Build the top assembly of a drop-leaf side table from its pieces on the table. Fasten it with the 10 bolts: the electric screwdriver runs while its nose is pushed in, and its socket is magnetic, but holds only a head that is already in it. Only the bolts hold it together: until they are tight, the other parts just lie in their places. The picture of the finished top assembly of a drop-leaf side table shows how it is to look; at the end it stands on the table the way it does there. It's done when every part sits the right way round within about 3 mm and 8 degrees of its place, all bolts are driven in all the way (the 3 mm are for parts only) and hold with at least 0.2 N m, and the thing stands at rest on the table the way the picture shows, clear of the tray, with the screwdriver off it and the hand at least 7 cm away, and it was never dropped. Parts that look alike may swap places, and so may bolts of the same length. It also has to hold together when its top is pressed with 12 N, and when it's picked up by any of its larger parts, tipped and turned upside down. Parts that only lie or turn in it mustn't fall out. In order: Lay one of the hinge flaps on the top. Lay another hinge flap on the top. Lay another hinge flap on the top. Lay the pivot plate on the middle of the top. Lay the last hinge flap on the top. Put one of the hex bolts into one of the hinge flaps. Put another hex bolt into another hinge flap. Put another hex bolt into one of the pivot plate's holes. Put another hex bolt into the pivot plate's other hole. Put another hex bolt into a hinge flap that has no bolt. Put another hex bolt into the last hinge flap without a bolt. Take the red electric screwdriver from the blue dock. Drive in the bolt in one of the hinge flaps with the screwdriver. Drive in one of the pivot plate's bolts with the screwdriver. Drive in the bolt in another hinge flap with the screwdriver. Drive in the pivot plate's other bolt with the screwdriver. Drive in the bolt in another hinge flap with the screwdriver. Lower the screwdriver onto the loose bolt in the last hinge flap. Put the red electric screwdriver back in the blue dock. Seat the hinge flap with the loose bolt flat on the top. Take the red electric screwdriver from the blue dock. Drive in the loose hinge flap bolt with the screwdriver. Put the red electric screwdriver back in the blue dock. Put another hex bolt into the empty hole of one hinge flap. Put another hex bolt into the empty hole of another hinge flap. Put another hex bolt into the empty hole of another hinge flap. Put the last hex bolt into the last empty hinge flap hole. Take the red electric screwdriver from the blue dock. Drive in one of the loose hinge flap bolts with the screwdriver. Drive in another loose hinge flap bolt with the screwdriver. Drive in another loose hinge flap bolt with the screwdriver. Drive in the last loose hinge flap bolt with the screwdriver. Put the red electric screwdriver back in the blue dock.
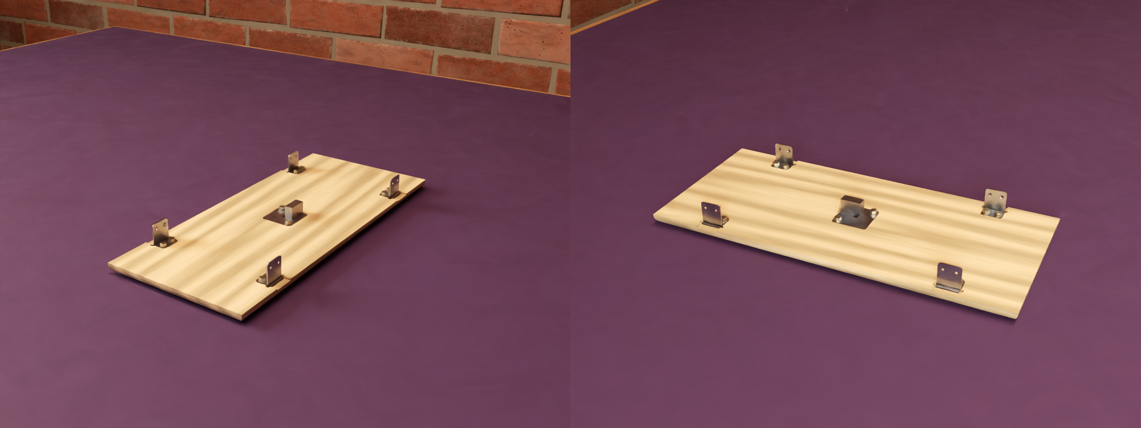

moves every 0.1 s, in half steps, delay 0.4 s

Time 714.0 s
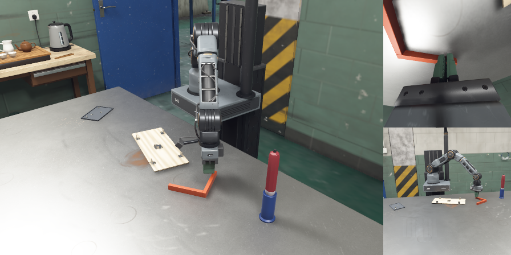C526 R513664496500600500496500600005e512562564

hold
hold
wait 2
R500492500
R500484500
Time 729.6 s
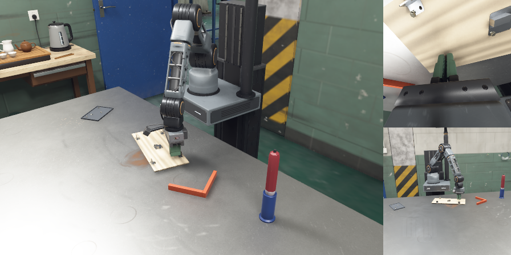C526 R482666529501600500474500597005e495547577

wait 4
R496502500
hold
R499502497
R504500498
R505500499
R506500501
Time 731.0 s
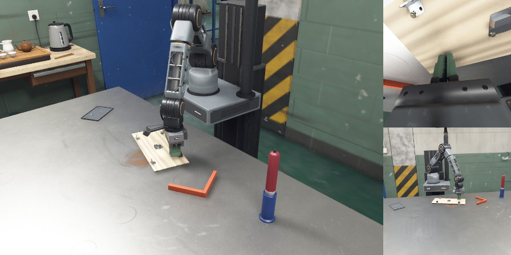C526 R482666529500600500474500597005e495547576

R496500502
R496500500
R495500497
hold
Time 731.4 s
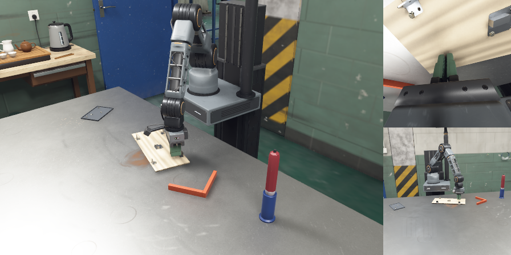C526 R482666529500600500475500597005e495547577

R498500496
R500500496
R502500497
R503500499
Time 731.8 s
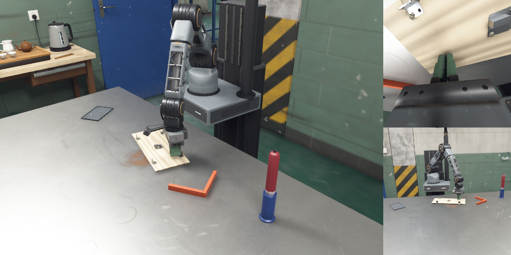C526 R481666529501600500474500597005e495547577

R503500502
hold
R501498503
R498498503
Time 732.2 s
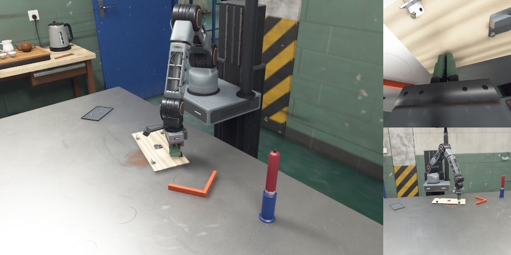C526 R481667529500600500474500597005e495547576

R496500502
R498502499
hold
hold
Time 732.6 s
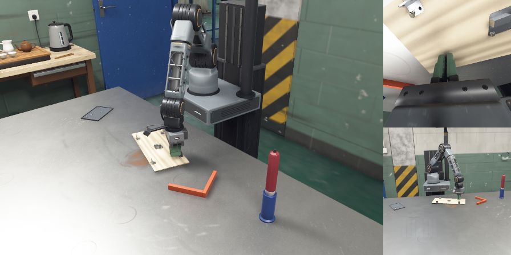C526 R482666529500600500474500597005e495547577

hold
hold
hold
hold
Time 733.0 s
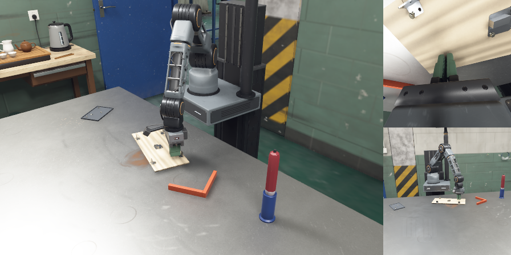C526 R481667529500600500474500597005e495547577

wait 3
R500502500
hold
R500504500
R500504500
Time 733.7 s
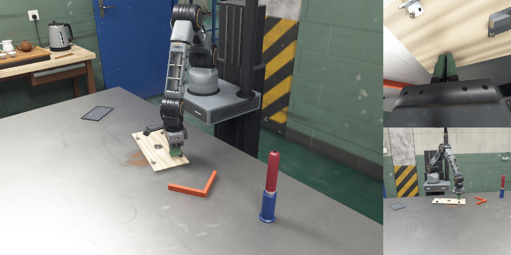C526 R481667529500600500474500597005e495547577

R500506500
R499506502
R501508503
R500500500
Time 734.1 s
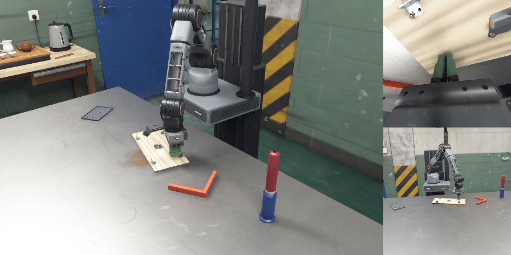C526 R481667529500600500474500597005e495548576

hold
hold
hold
hold
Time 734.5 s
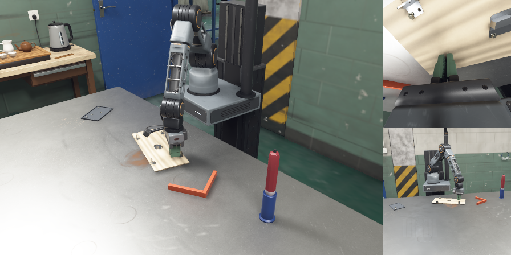C526 R481667529501600500475500597005e495548576

hold
hold
hold
hold
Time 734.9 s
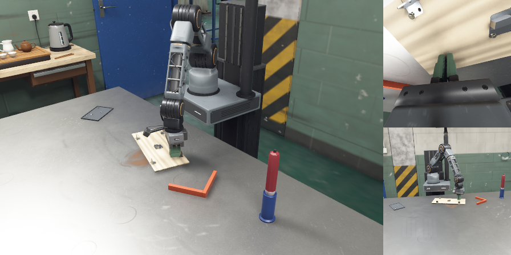C526 R481667529500600500474500597005e495548576

hold
hold
hold
hold
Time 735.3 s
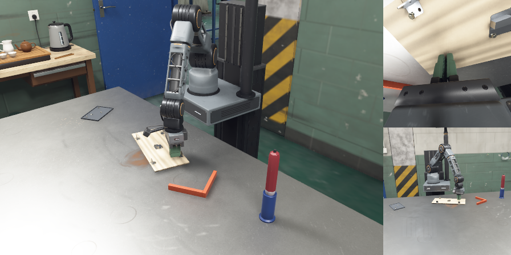C526 R481667529500600500474500597005e495548576

hold
hold
hold
hold
hold
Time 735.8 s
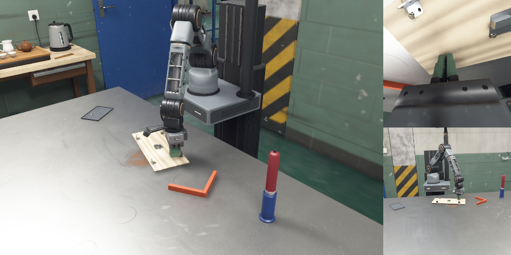C526 R481667529500600500474500597005e495548576

hold
hold
R502500501
R502500501500500500514
R502500501500500500505
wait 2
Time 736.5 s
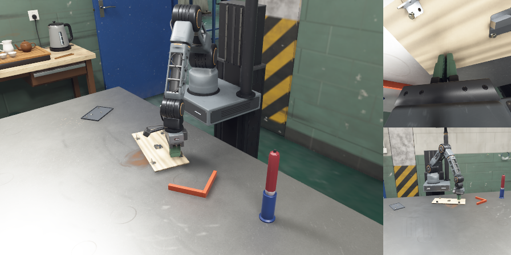C526 R481667529500600500474500597005e495548576

hold
R500500500500500500496
hold
hold
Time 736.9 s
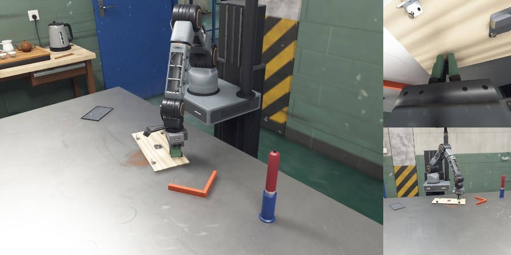C526 R482667529500600500474500597019e495548576

R500496500
R499484502
R499474502500500500496
R500470500
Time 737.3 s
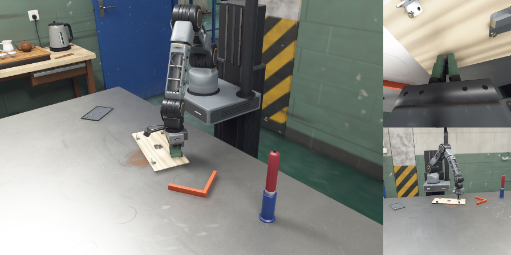C526 R482667529500600500474500597010e495548576

R500476500
R500486500
hold
hold
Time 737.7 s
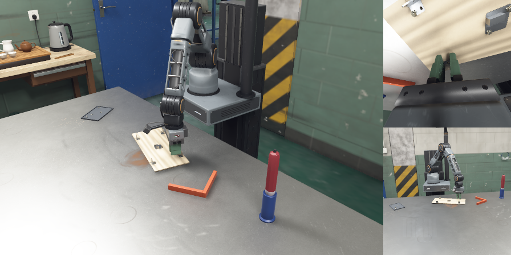C526 R482663529500600500474500597015e495546578

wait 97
R500494500
R500486500
R495472501500508500535
R480456507501522498500
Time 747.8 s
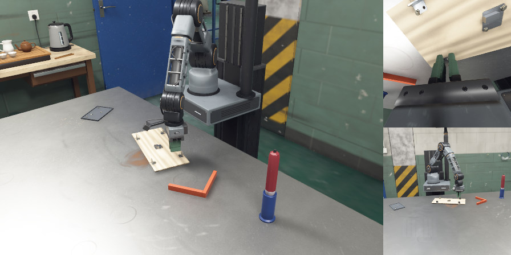C526 R482661529500600500474500597011e496544580

R464446514501540498500
R448442518500556500500
R440444523502566501500
R436448525502570501500
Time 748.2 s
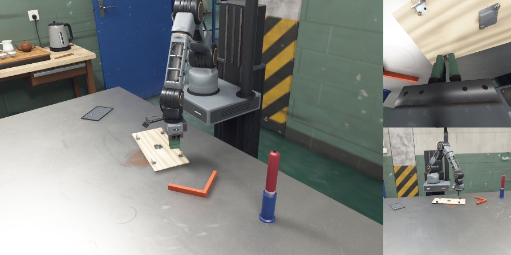C526 R481657529500600500479500598011e496542581

R437450524500568500500
R436448523500568500500
R436448523500568500500
R434448522502568501500
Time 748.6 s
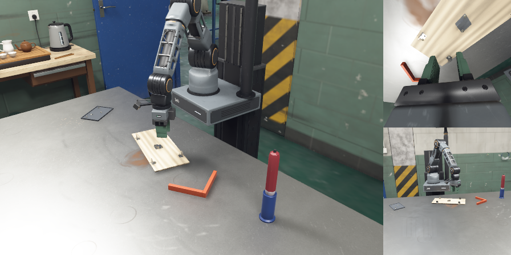C526 R467643534500600500528500596046e493535591

R436450523502568501500
R437452524500568500500
R436454525500570500500
R435454524500570500500
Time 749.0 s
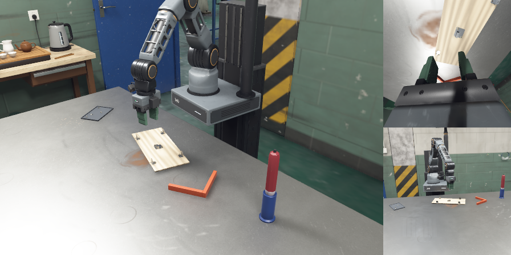C526 R453632539501600500572500570046e490532598

R436452523500568500500
R437448524500568500500
R437446524502568501500
R435448524503568499500
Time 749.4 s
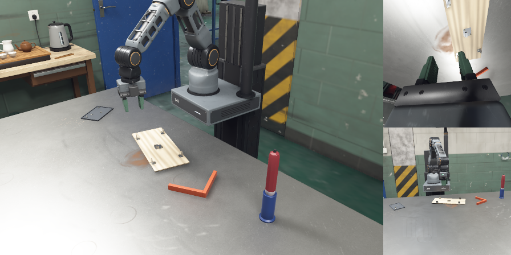C526 R441623544500600500595500531046e488531602

R433450523501568498500
R434452522500568500500
R437452521500566500500
R441456517500560500500
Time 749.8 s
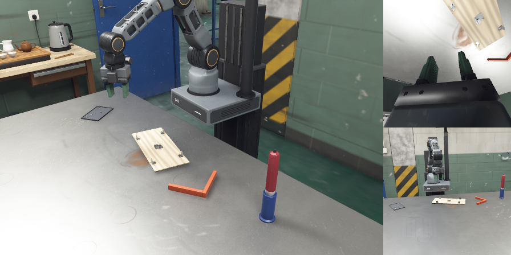C526 R428611549500600500598500480046e484531605

R453462512499550502500
R472474509500532500500
R487486506500518500500
hold
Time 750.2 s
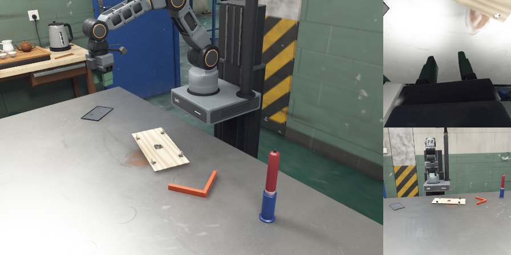C526 R412600554501600500572499431046e477534606

hold
hold
hold
hold
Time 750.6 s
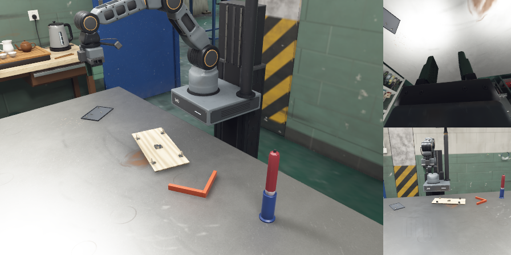C526 R408596556501600499560499420046e475535606

hold
B499500502
R503500495500498500500 B496500508
R511498486500496500500 B491500518
R523498474502494501500 B487500528
R529500468502492501500 B483499538
R531500467500492500500 B478499546
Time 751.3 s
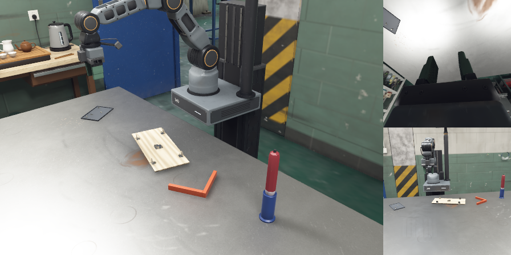C526 R409596556501600499560499420046e476535606

R529498472498492499500 B474499553
R528498479500492500500 B471498558
R525500479500494500500 B468498567
R529500480500494500500 B465498571
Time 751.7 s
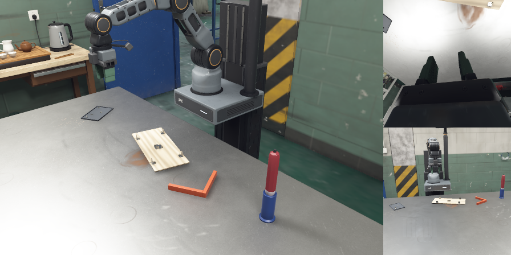C526 R427596544500600500571500430046e488535604

R524498487499494501500 B464497574
R519500491 B462497578
R517498492500496500500 B461497580
R509500496 B460497580
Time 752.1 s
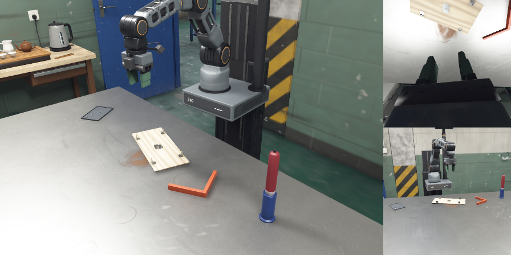C526 R463596532500600500585500448046e508535605

R508500497 B460497582
B460497581
B461497578
R492500501 B463497574
